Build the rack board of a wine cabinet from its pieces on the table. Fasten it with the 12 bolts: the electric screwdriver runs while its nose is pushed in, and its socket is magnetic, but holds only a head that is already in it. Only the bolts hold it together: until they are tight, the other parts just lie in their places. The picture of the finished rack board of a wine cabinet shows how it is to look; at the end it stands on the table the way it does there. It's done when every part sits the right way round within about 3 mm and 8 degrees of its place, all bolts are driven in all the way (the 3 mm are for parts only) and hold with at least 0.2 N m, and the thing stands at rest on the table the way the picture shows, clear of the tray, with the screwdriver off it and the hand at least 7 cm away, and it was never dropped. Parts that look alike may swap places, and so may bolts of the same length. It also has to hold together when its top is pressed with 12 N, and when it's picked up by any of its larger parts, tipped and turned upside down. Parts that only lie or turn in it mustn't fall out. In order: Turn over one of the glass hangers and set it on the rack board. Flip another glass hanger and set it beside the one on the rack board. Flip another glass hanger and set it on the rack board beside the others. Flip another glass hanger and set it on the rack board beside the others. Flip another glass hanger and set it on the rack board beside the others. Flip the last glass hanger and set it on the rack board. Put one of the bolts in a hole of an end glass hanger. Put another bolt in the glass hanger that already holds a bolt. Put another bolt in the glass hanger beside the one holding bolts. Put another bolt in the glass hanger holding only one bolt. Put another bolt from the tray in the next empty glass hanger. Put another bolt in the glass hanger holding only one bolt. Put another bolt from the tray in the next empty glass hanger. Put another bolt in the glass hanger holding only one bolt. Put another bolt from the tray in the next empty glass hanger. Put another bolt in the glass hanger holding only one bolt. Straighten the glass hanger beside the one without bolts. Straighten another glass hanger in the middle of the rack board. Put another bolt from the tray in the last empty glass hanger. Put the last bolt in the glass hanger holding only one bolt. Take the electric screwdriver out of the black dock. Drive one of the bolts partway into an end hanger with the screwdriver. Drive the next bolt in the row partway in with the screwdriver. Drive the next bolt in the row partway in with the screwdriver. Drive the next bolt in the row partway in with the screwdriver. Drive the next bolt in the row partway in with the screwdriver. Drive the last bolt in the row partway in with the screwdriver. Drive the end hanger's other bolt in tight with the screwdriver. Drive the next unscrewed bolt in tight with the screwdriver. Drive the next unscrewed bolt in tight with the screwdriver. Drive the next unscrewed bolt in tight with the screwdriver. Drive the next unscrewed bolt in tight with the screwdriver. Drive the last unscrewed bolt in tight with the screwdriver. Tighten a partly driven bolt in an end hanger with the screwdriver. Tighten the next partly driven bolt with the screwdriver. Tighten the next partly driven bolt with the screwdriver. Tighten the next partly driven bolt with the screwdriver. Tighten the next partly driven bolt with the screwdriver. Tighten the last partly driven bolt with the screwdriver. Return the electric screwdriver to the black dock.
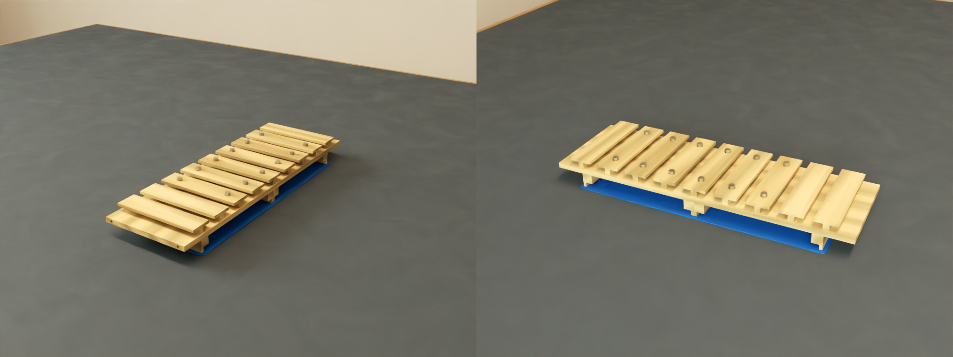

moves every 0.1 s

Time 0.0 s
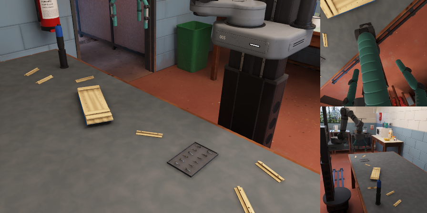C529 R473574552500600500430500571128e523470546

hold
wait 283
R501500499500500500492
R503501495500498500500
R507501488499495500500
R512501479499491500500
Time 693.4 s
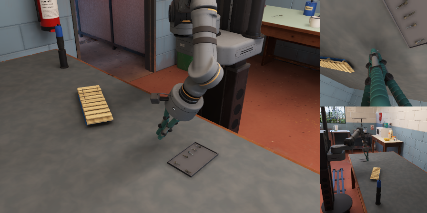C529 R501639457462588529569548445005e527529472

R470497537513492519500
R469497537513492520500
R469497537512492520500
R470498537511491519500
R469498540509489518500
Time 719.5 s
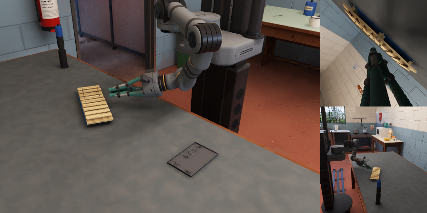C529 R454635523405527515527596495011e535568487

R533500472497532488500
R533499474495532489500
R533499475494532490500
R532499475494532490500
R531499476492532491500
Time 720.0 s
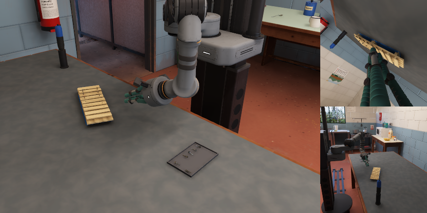C529 R471634509437548560535588466011e520541473

R530499478491532492500
R530499479490532493500
R531501477490532495500e477495505
R532502476489532496500
R532502477488532497500
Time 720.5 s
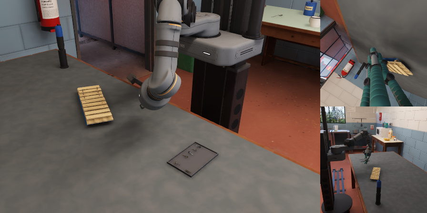C529 R488634496483567572514574435011e507536474

R532501477488533498500
R533501478488533499500
R533500479488533501500
R533499478488533502500
R533498477489533503500
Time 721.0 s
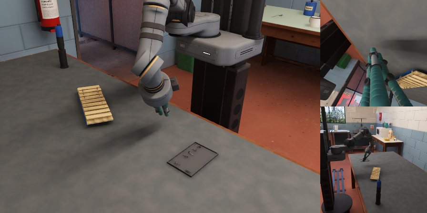C529 R505634483520582553470557424011e500529479

R534498478489533505500
R534499480490533506500
R534499482491533507500
R533499482492534508500
R534500480493534509500
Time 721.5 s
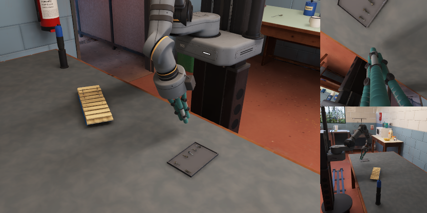C529 R523633472531593521423537448011e504516487

R534501479494533510500
R535502479495532511500
R534501479497531511500
R530500480498527510500
R524500483499522508500
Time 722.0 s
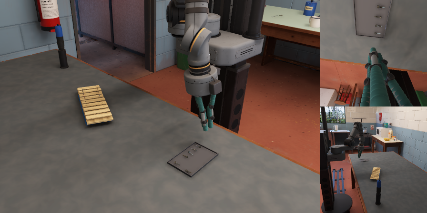C529 R540633461517598501402517496011e523509488

R517501488500516505500
R510500494500510503500
R504500498
hold
hold
hold
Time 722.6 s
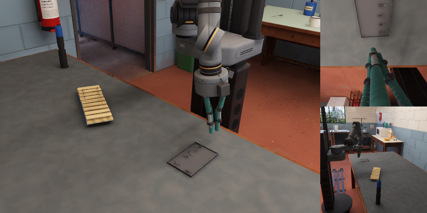C529 R543633458513599499401513508011e530508487

hold
hold
B500505500
B500515500
B499529500
R502501498 B498542499
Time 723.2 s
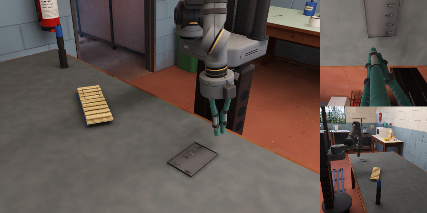C529 R549633453514599499401514508011e534508482

B498552499
B498558499
B498562499
B498563499
B497560499
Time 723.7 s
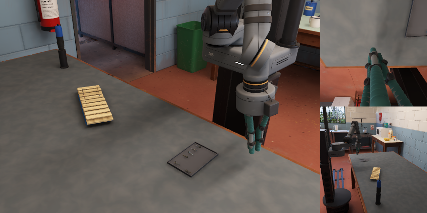C529 R572634429513599499401514508011e556508460

B497553499
B499544499
B499533500
B499519500
B500507498
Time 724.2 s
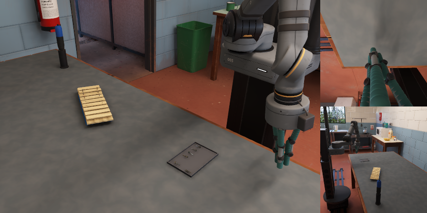C529 R585634416513599499401513509011e571508445

B500500491
B500498478
B500499464
B500501451
B500501441
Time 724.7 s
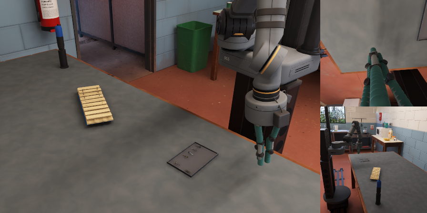C529 R569633419513599497403513520011e562508448

B500501433
B500500428
B500500425
B500500426
B500500429
